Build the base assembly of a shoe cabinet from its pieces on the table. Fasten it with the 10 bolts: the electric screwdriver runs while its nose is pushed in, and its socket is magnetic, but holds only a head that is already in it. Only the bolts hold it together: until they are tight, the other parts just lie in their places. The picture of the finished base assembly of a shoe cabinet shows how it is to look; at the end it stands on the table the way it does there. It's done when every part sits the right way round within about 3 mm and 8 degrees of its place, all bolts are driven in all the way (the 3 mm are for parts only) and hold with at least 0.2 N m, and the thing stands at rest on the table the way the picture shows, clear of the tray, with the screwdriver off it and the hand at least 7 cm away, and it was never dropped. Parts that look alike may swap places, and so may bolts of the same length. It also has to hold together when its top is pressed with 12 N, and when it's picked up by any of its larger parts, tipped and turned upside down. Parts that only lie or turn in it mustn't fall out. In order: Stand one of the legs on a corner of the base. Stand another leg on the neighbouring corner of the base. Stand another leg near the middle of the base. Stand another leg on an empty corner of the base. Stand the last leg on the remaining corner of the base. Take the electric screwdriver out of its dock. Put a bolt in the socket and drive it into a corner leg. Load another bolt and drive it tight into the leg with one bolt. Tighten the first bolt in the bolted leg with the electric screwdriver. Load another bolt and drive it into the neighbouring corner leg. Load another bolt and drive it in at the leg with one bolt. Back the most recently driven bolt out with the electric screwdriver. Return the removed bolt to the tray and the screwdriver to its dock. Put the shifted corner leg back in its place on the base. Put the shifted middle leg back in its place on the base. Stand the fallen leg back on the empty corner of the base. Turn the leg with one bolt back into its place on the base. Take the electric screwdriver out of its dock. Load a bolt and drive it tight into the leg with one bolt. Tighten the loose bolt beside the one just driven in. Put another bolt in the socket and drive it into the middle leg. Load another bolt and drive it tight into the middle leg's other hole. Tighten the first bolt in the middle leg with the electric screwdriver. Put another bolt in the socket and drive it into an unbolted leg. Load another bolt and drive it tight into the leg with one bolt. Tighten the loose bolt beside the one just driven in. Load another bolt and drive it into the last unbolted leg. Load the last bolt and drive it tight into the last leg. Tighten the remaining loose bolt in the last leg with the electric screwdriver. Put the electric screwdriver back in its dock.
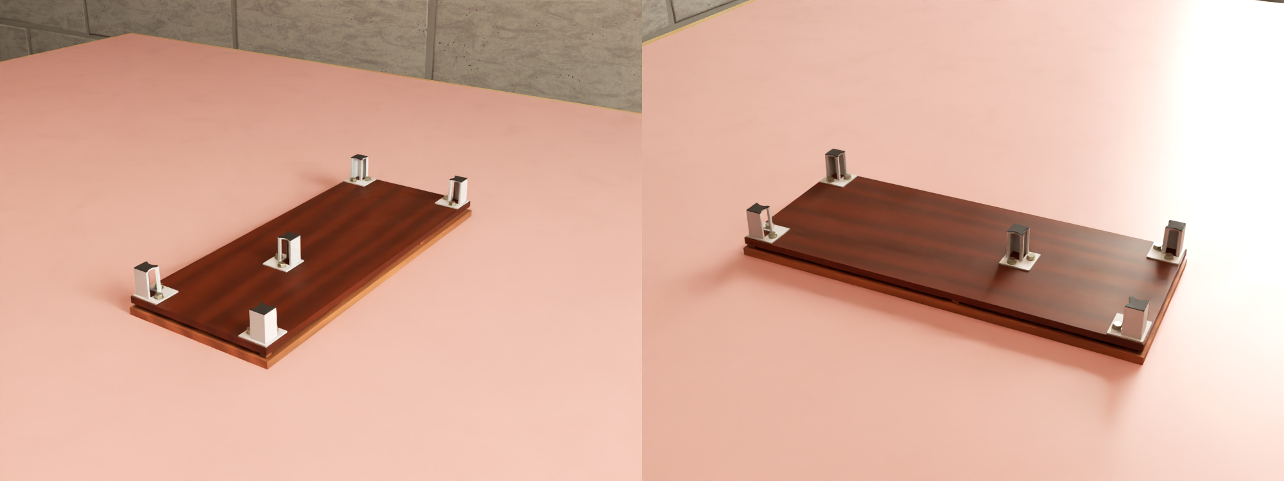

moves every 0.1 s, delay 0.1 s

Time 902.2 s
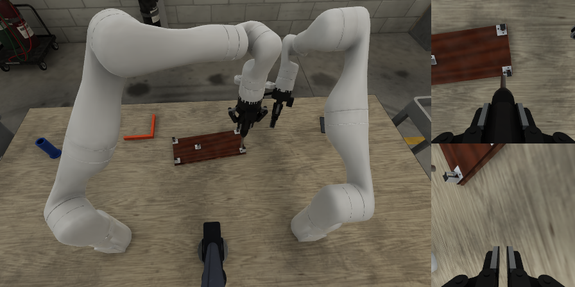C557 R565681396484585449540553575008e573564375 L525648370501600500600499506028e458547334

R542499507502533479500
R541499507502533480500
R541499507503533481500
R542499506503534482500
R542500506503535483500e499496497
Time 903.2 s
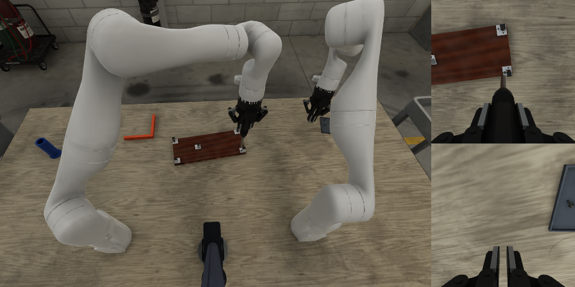C557 R608680403491596474597502474008e575559371 L525648370501600500600499506028e458547334

R543501507506539489500e504505504
R544501507506539490500
R542501508506538491500
R542499507506538492500
R542500506506538494500
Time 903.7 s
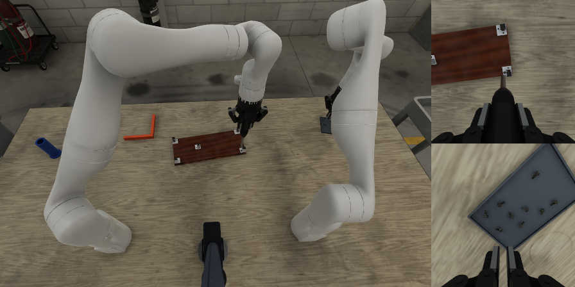C557 R631681407495599489554493416008e579562374 L525648370501600500600499506028e458547334

R539501506506536495500
R533507505506529496500
R525513504505522497500
R516517502503514499500
R508517502502507499500
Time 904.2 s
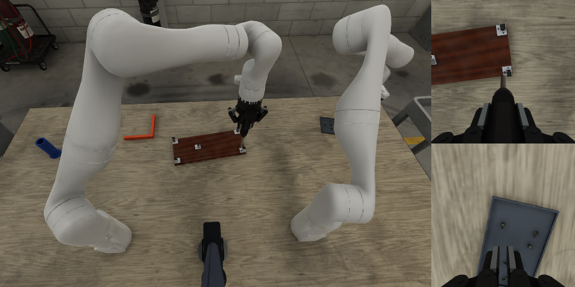C557 R649684409499600500502500400008e587567377 L525648370501600500600499506028e458547334

R502515501
R500510499
hold
hold
hold
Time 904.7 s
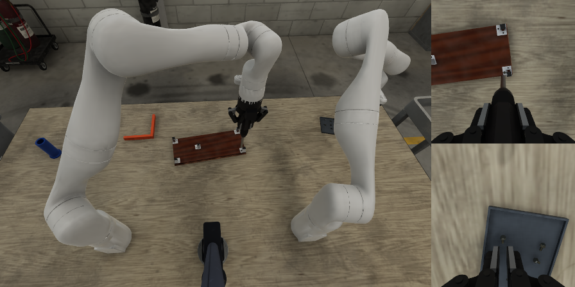C557 R650690409500600501499501400008e589570379 L525648370501600500600499506028e458547334

R500500501
hold
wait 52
R500501500
R500503500
R500507499
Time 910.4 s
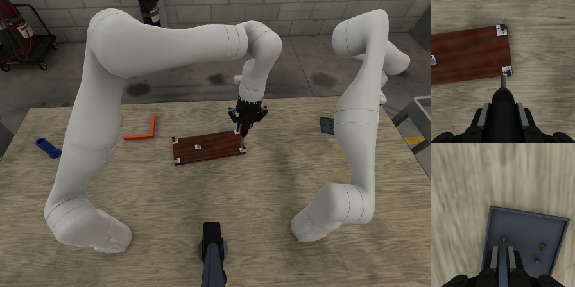C557 R650690409500600501499501400008e588570379 L525648370501600500600499506028e458547334

R500511499e500508505
R500510500
R499506501
R500502501
R500502500500500500495
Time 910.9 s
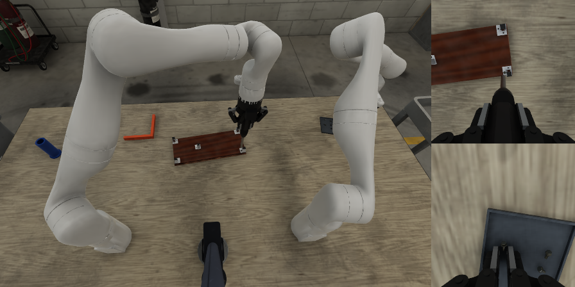C557 R650694409500600501499501400008e589573381 L525648370501600500600499506028e458547334

hold
hold
hold
hold
hold
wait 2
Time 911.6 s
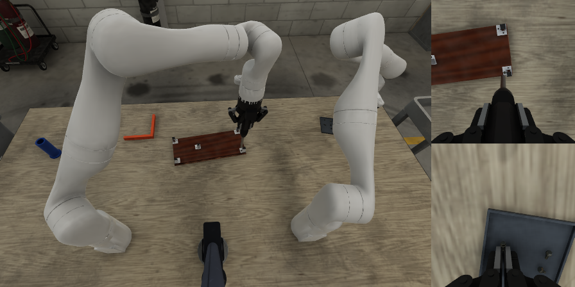C557 R650694409500600501499501400002e589573381 L525648370501600500600499506028e458547334

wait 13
R500501500 L499499501
R500499500 L496497501500502498500
R499495499 L491494503501504497500
R498488499500499501500 L486489505502508494500
R497483499500497501500 L480486505502511492500
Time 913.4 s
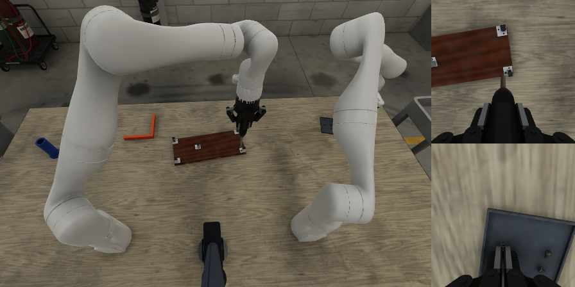C557 R650693409500600501499501400002e588571380 L522647371504600501600496502028e452543333

R492483498500493502500 L476484508504513490500
R484485497499488503500 L475484508504514489500
R475489496499481505500 L475484507504515490500
R468492496500475507500 L475485506505514491500
R463495493500472508500 L476485506505512491500
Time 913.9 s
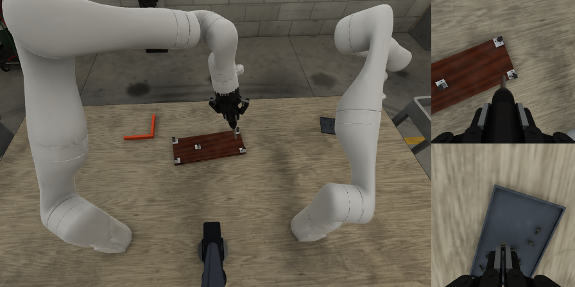C557 R641685408493600499522501402002e587563375 L510639374522597504595479475028e430533328

R461496493501470508500 L477486507505511491500
R460496492503469509500e497486489 L478486507505511492500
R459497491503470509500 L481489504505510493500
R460497492504470509500 L486494504504508495500
R461497493505470510500 L491501504503506496500
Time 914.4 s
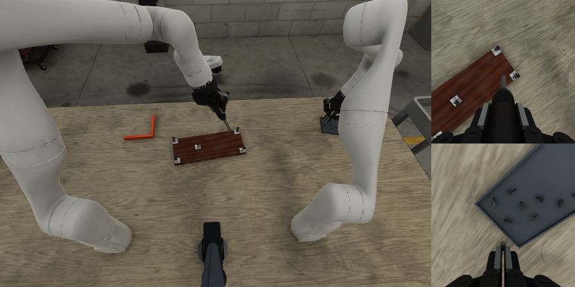C557 R623683404481598496566510425002e586557370 L499633377537593508585470456028e416529323

R463498491506471510500 L496507504502504497500
R461498490506471510500 L501510503501502498500
R461497491507471510500 L503510502
R462496492508472510500 L503507501
R462496492509472511500
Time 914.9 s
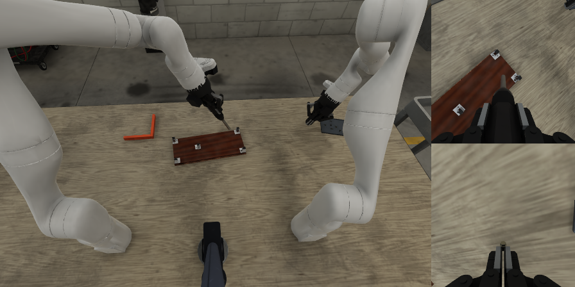C557 R599682400466594492592531478002e589551363 L498637379541591508580468450028e413530325

R461498491509472511500 L501500500
R462497492511473511500
R462497491511474511500
R463497492512475511500e505498496
R462497491512475511500
